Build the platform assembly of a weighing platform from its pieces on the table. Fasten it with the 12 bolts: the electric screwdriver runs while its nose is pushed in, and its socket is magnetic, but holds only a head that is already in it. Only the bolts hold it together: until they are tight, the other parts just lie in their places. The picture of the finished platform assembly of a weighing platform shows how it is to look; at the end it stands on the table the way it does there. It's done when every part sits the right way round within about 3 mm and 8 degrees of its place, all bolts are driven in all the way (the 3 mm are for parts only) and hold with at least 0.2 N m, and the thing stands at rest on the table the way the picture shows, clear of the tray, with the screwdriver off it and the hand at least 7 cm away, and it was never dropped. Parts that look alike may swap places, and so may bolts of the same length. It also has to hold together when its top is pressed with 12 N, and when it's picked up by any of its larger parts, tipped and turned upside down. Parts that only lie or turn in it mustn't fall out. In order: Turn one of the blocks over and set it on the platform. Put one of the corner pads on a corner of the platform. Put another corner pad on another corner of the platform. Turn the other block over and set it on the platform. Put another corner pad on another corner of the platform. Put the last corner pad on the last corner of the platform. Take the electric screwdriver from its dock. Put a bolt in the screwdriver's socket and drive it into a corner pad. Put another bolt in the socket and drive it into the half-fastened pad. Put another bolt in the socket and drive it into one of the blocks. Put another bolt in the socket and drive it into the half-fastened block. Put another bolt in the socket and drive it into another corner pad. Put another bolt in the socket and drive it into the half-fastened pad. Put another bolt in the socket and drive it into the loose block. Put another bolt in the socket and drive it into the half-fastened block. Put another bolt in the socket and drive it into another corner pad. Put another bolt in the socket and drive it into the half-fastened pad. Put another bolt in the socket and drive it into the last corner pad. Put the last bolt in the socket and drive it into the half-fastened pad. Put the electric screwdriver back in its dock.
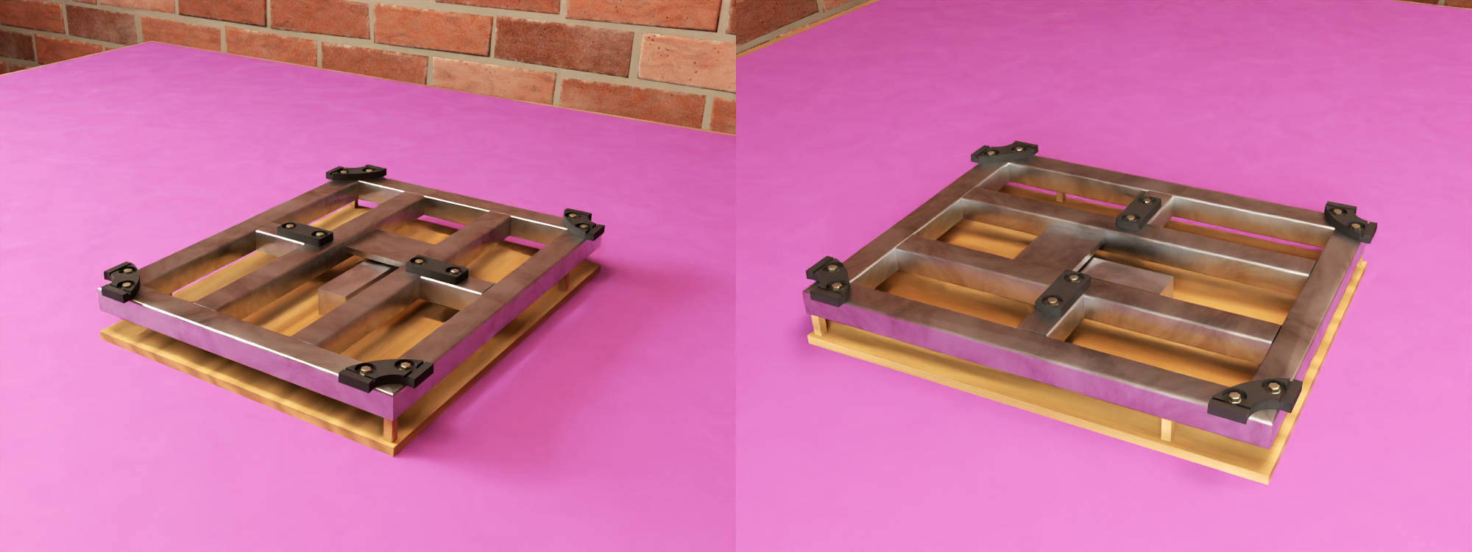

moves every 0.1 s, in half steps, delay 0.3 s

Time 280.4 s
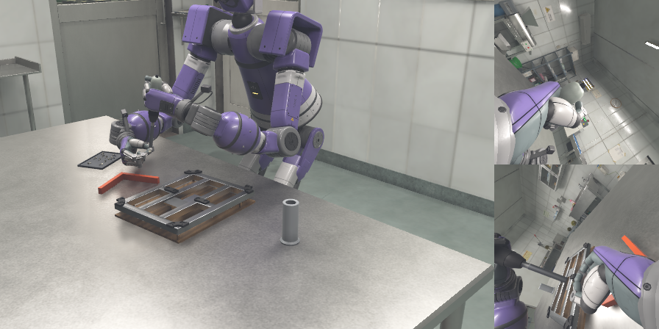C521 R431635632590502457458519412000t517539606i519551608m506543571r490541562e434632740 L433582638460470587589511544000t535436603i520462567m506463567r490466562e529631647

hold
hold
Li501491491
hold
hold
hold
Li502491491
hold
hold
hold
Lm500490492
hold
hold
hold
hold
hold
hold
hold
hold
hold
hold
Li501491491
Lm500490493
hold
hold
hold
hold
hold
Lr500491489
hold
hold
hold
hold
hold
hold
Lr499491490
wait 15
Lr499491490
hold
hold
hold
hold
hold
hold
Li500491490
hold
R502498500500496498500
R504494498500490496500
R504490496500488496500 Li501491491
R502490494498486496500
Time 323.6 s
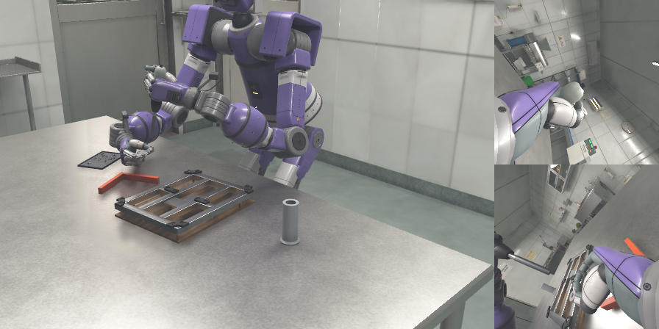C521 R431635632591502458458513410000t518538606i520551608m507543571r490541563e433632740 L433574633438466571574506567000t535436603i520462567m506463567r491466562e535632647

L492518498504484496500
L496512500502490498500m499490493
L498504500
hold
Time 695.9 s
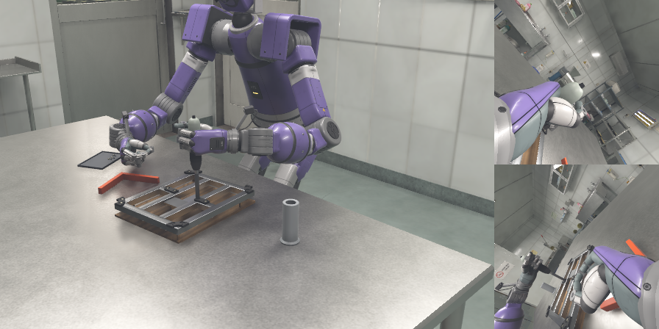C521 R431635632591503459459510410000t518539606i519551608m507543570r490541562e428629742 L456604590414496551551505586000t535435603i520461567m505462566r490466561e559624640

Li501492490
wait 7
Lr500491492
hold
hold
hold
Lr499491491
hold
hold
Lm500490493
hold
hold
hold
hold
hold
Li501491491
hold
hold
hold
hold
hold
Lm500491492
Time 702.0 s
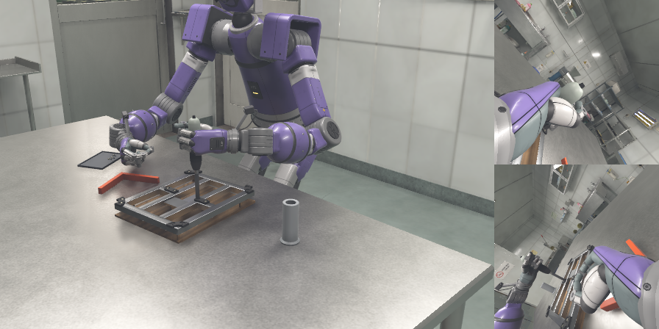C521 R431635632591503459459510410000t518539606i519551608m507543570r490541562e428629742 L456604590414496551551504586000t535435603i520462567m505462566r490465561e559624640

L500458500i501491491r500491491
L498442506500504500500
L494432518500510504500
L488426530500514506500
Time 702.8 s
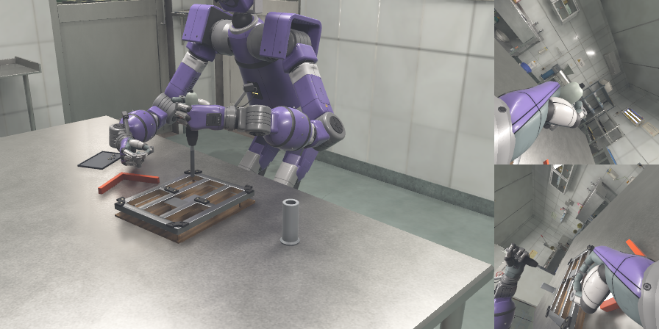C521 R431635632591503459459510410000t518539606i519551608m507543570r490541562e428629742 L455585594419491558558506581000t535435603i520462567m505462566r491465561e560619634

L463460575508540518500
L465462576508538516500
L471466572508532512500
L473470564506526510500r499491492
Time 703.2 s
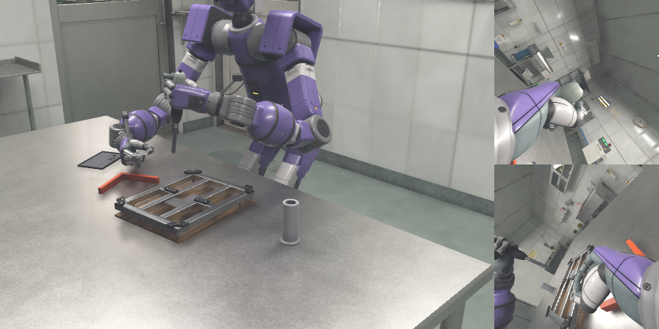C521 R431635632591503459459510410000t518539606i519551608m507543570r490541562e428629742 L449574610440478577577511563000t535435603i520461567m506462566r491466560e550620632

L479476552504518506500m499491493
L483480544504512504500i502492491
L486484536502506502500
L490488524
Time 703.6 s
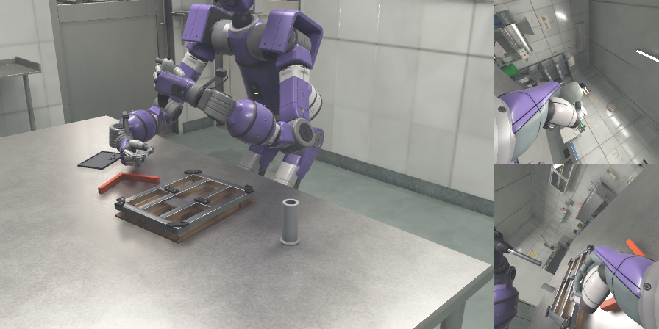C521 R431635632591503459459510410000t518539606i519551608m507543570r490541562e428629742 L443566626461469587588515545000t535435603i520461567m506462566r490466560e538622633

L496494512
hold
Lm500491492
hold
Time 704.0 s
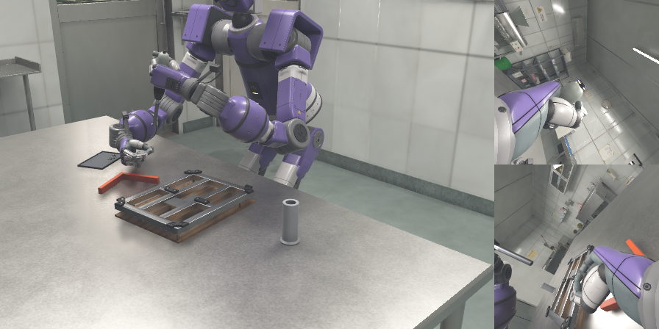C521 R431635632591503459459510410000t518539606i519551608m507543570r490541562e428629742 L441563632465467588590516542000t535435603i521462567m505462566r490466560e534623634

Li501492490r499490493
hold
hold
Li500491491
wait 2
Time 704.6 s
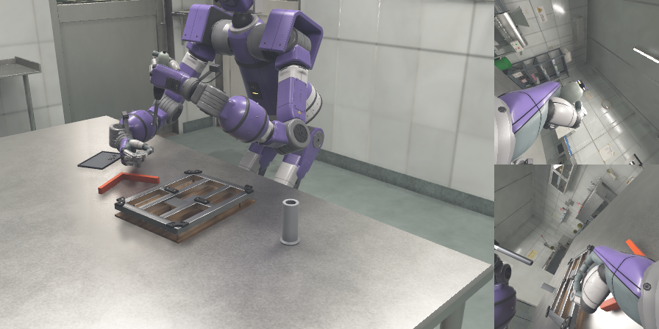C521 R431635632591503459459510410000t518539606i519551608m507543570r490541562e428629742 L441564632465467587589515542000t535435603i520462567m505462566r490465561e534623634

hold
hold
Lm500490493r500491491
hold
hold
Li501492491
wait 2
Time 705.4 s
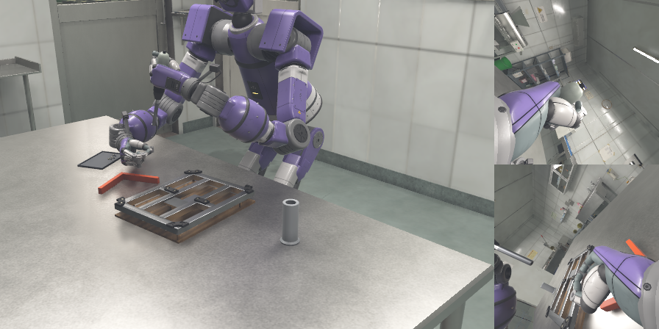C521 R431635632591503459459510410000t518539606i519551608m507543570r490541562e428629742 L441564632465467587589515542000t535435603i520461567m505462566r491465561e535623634

Li502492490
hold
hold
hold
Lr499491491
hold
hold
Li501491491
hold
Lm500491492
hold
Li500492490
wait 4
Lr499490493
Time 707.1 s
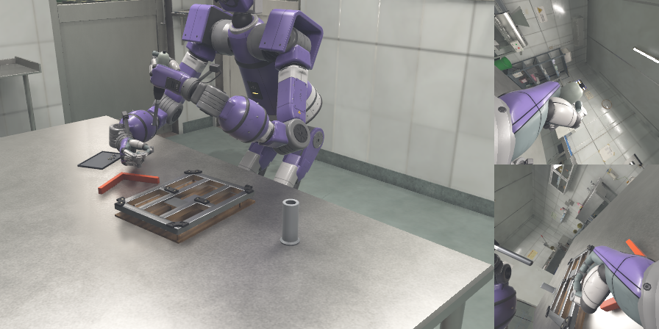C521 R431635632591503459459510410000t518539606i519551608m507543570r490541562e428629742 L441564632465467587589515542000t535435603i520462567m505462566r491466560e535623634

hold
hold
Li501491491r499491492
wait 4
Lr499491491
Li502492491
hold
hold
Lm500490493
Lr500491491
hold
hold
hold
Li501492491
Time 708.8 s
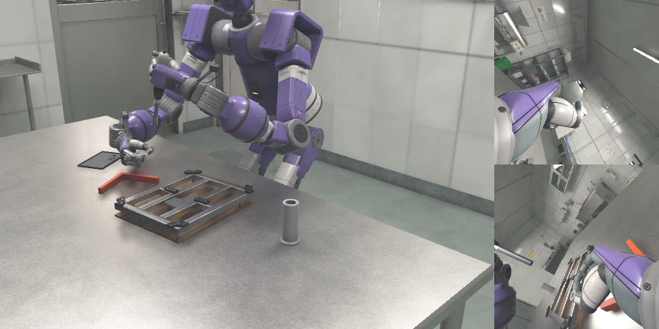C521 R431635632591503459459510410000t518539606i519551608m507543570r490541562e428629742 L441564632465467587589515542000t535435603i521462567m505462566r490465561e535623634

hold
hold
hold
Li500492491
hold
Lr499491492
hold
Lm500491492
hold
Lr499490493
hold
Li501492490
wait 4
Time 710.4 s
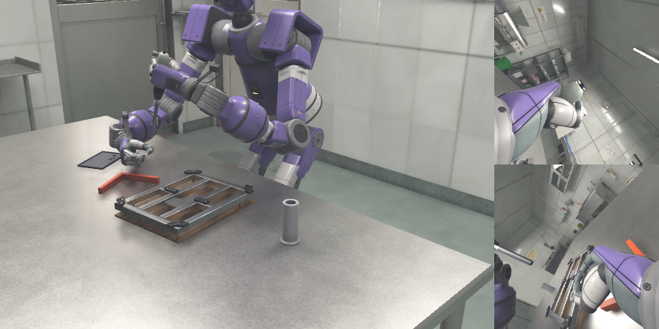C521 R431635632591503459459510410000t518539606i519551608m507543570r490541562e428629742 L441564632465467587589515542000t535435603i520462567m506462566r490465561e535623634

hold
Lr499491491
L500504496
L502514484
L502530468e498500500
L501546450
L501554440
L503556438
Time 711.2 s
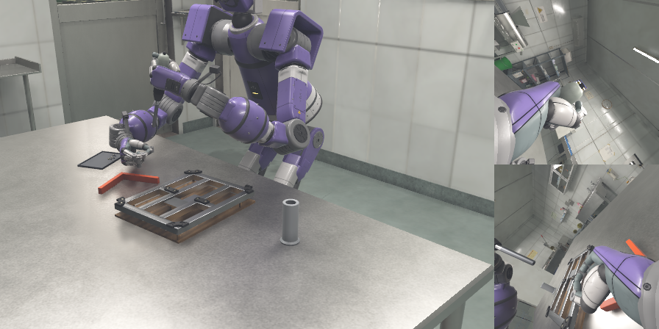C521 R431635632591503459459510410000t518539606i519551608m507543570r490541562e428629742 L441565631465467587589515542000t535435603i520462567m506462566r490465561e534623634

L503554440
L501544450
L501534460i502491491m500490493
L502524472498500500500
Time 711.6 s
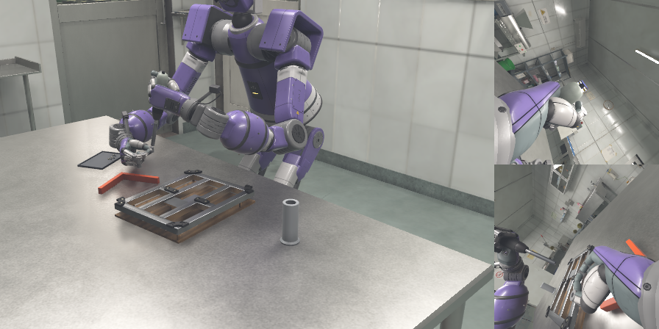C521 R431635632591503459459510410000t518539606i519551608m507543570r490541562e428629742 L441576619465466587589515542000t535435603i520462567m506462566r490465561e532623634

L500516482
L500508492
hold
hold
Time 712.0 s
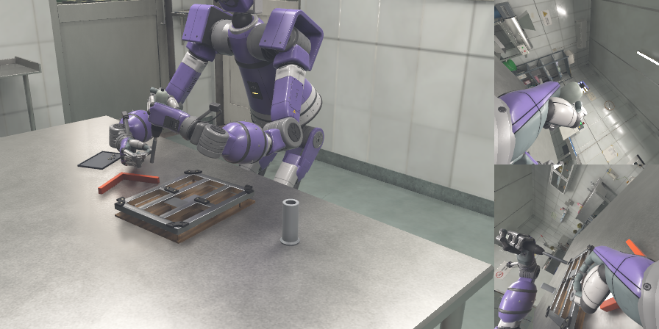C521 R431635632591503459459510410000t518539606i519551608m507543570r490541562e428629742 L442584610465466587589516542000t535435603i520462567m506462566r490465561e529621632

hold
Li501492491
hold
hold
hold
hold
Li500491491
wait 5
